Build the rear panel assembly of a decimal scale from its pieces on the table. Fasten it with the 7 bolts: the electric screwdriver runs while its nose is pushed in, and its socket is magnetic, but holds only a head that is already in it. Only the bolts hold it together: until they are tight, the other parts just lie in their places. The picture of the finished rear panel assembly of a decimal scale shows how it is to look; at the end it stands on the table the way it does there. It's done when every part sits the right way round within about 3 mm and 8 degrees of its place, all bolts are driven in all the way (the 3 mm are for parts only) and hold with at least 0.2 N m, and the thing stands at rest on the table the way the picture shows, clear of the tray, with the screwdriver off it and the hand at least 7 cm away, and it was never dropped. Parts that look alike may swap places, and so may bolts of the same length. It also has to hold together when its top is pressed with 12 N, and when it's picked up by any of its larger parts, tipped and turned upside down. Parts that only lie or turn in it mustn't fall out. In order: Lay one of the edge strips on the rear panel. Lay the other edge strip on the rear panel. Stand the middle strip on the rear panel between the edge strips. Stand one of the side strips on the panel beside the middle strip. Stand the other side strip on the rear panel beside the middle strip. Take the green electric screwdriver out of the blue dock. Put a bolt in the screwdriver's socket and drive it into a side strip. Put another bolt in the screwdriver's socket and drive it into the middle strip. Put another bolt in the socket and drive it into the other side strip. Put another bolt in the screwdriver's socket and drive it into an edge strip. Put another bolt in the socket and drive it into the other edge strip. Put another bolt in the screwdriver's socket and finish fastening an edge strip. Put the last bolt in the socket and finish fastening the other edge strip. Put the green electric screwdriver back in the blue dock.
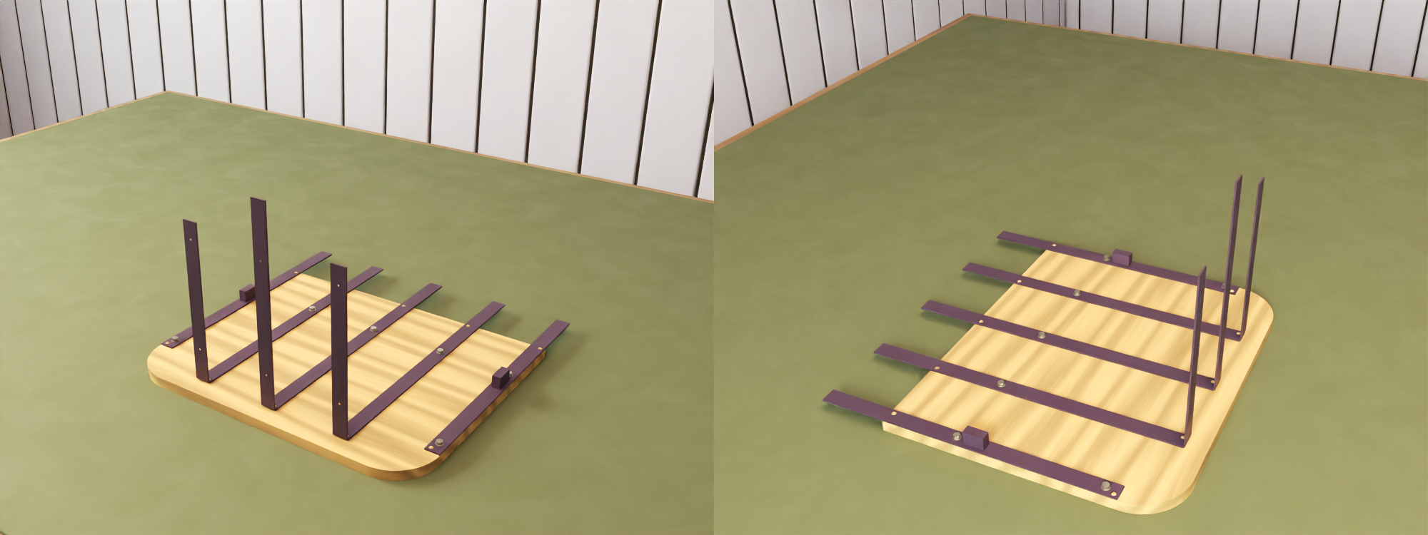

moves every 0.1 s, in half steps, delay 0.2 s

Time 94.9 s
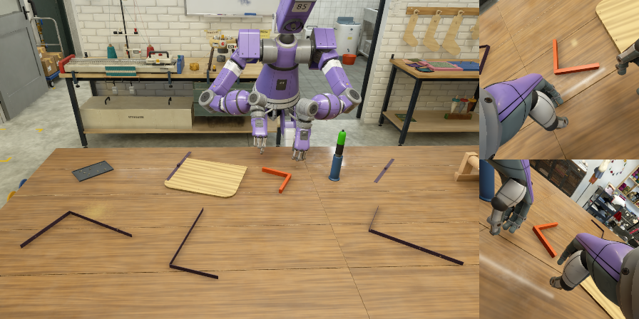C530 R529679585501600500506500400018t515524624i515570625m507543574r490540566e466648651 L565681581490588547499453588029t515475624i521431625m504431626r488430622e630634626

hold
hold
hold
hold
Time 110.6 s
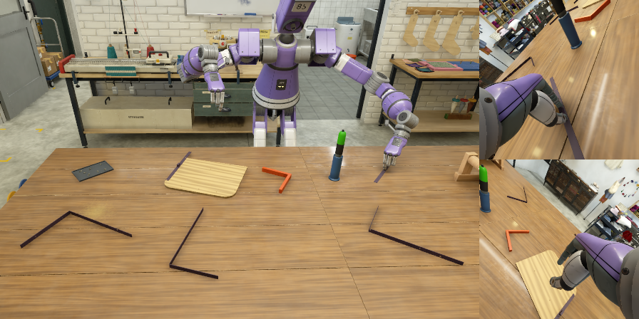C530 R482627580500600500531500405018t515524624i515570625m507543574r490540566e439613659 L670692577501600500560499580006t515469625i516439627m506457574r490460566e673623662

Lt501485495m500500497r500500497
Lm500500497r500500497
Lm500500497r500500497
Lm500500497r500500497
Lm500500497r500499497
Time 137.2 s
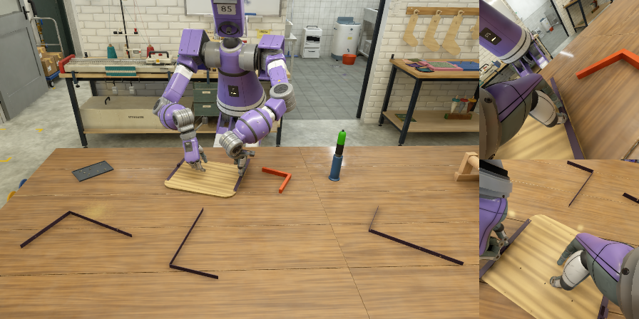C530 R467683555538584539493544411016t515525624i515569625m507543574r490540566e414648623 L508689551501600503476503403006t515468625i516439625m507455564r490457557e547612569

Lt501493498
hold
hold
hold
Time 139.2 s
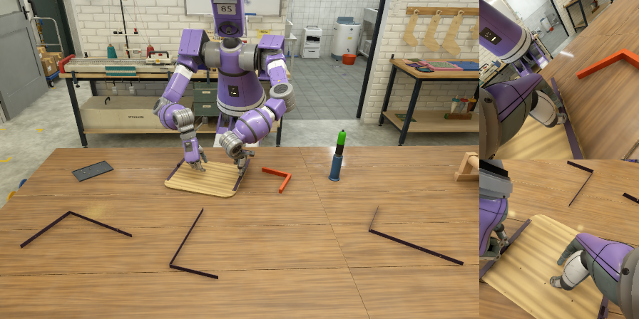C530 R467683555538584539493544411016t515525624i515569625m507543574r490540566e414648623 L508689551502600503477503403005t515468624i516439625m507455564r490457557e546612569

hold
hold
hold
hold
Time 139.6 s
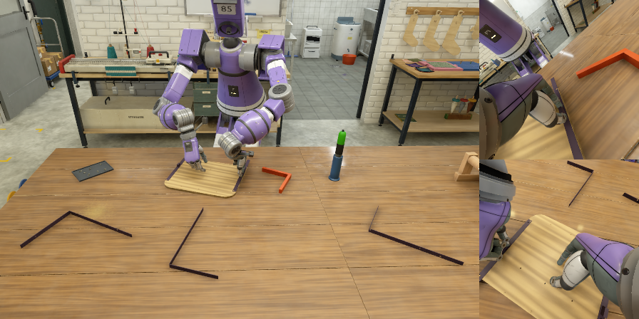C530 R467683555538584539493544411016t515525624i515569625m507543574r490540566e414648623 L507690551503600502477503403005t515468624i516439625m507455564r490457557e545613569

Li501507498
hold
Lt500495499
hold
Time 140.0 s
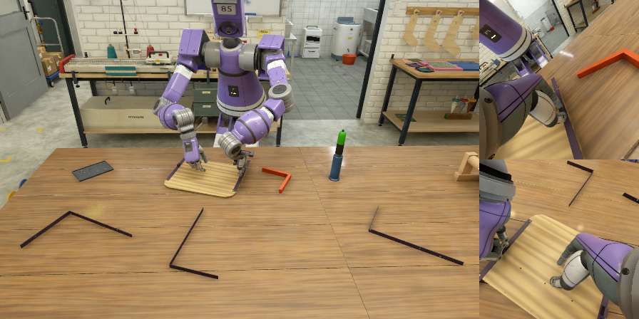C530 R467683555538584539493544411016t515525624i515569625m507543574r490540566e414648623 L507690551503600502477503403002t516465624i516442625m507455564r490457557e545613569

hold
hold
Lt500494498
Li500503499
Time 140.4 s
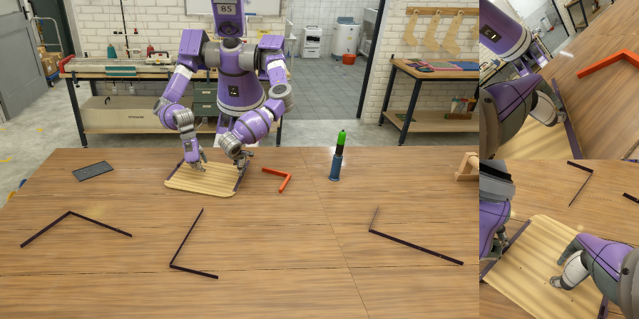C530 R467683555538584539493544411016t515525624i515569625m507543574r490540566e414648623 L507689551503600502477503403003t515466624i516442625m507455565r490457557e545613569

hold
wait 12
Lt500501500i500499500m500501502r500501502
Lt500508501i499492501m500501505r500501505
Lt500513502i499486502m500502508r500501505
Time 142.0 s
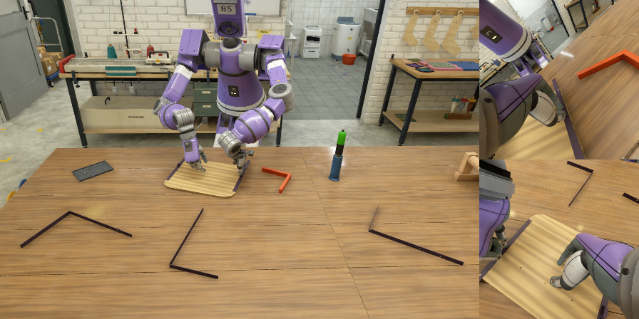C530 R467683555538584539493544411016t515525624i515569625m507543574r490540566e414648623 L507689551503600502477503403000t515462623i516445624m507455564r490457557e546612569

Lt500515502i499485502m499501507r500501506
Lt499512501i499489501m499500505r500501505
Lt500504500i500497500
hold
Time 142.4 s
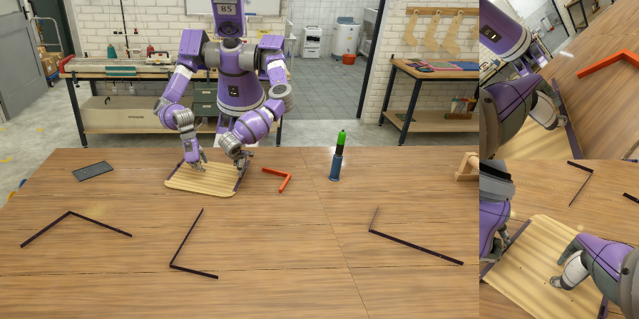C530 R467683555538584539493544411016t515525624i515569625m507543574r490540566e414648623 L507690551503600502477503403015t515475624i515431625m506457573r490459564e546613569

Lt500499500i500501500
L500488500
L500474500
L500462500
L500456500
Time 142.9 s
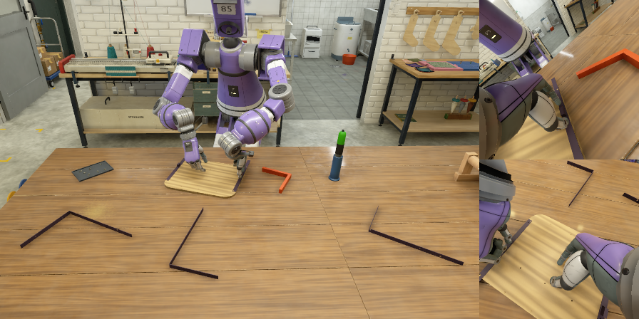C530 R467683555538584539493544411016t515525624i515569625m507543574r490540566e414648623 L507689551503600502477503403018t515477624i515430625m506457574r490459566e546612569

L500462500
L500470500
L500484500
hold
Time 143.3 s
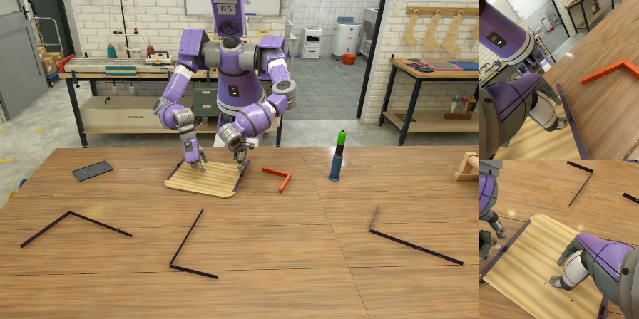C530 R467683555538584539493544411016t515525624i515569625m507543574r490540566e414648623 L507681551503600502477502403018t515477624i515430625m506457574r490459566e549608568

L500500500
Le497492497
hold
hold
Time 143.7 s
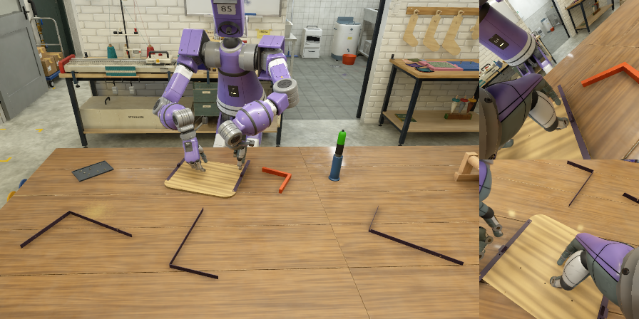C530 R467683555538584539493544411016t515525624i515569625m507543574r490540566e414648623 L507678551503600502477503403018t515477624i515430625m506457574r490459566e549607568

hold
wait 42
B502499501
B510495503
B523488507
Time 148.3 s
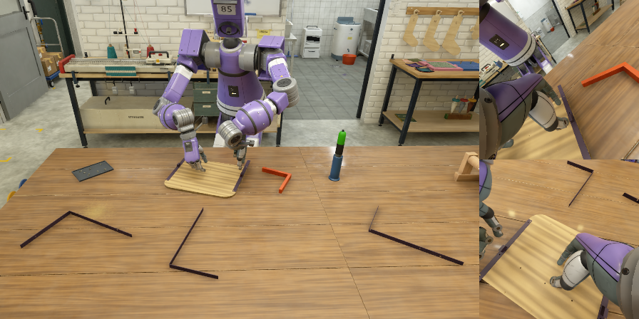C530 R467683555538584539493544411016t515525624i515569625m507543574r490540566e414648622 L507678551503600502477503403018t515477624i515430625m506457574r490459566e549606568

B535481511
B546475514
B551472516
B553472517
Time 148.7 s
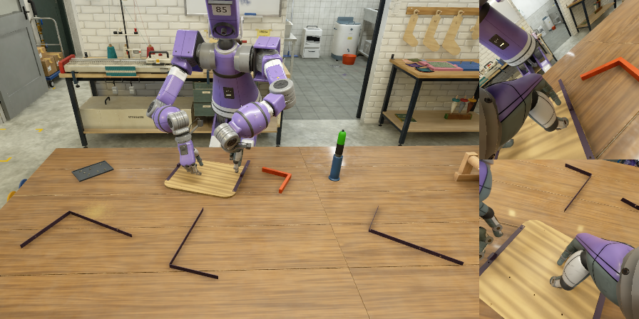C530 R462683545537584539495544410016t515525624i515569625m507543574r490540566e409648614 L502678542503600502480503402018t515477624i515430625m506457574r490459566e545606562

B550474516
B544477514
B534481511
B522488507
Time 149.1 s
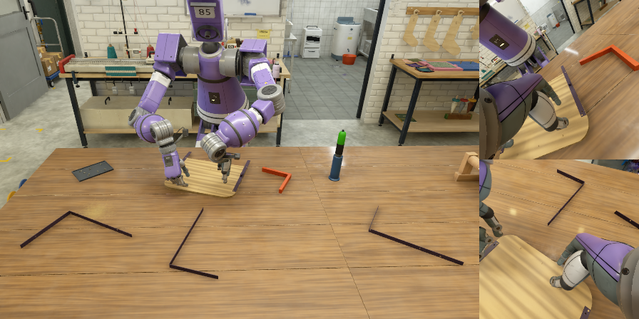C530 R452683524535584541499544410016t515525624i515569625m507543574r490540566e395648591 L492678523503600502484503401018t515477624i515430625m506457574r490459566e533606545

B509495503
hold
hold
hold
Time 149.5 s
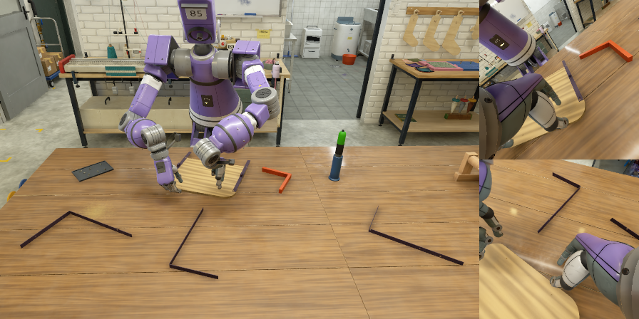C530 R448683517534584542501544410016t515525624i515569625m507543574r490540566e389648579 L488679516503600503486503401018t515477624i515430625m506457574r490459566e528606537

hold
hold
hold
hold
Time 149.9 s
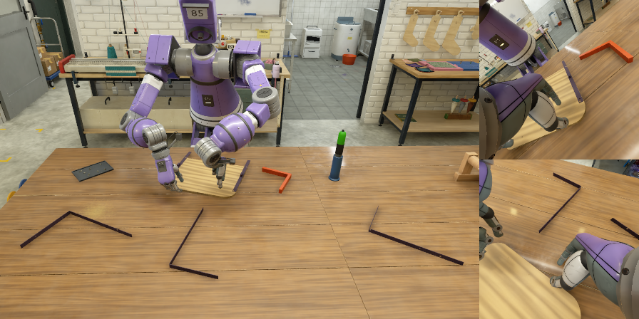C530 R448683517534584542501544410016t515525624i515569625m507543574r490540566e389648580 L488678517503600502486503401018t515477624i515430625m506457574r490459566e528606538

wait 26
Rt500499500i500502500
Rt500492502i501509502m499502508r500499504
Rt500480502i503519502m498511532r500500523
Rt500475500i504529499m498540547r498524549
Rt501475498i505526497m498552539r498552549
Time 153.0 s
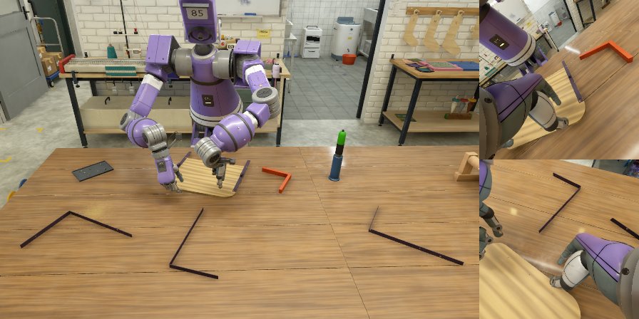C530 R448683517534584542501544410021t515522625i515573626m506543576r490540567e389648580 L488678517503600502486503401018t515477624i515430625m506457574r490459566e528606537

Rm500544516r498563527
Rt500489498r500543505
Rm500513499r500517499
Rr500506499
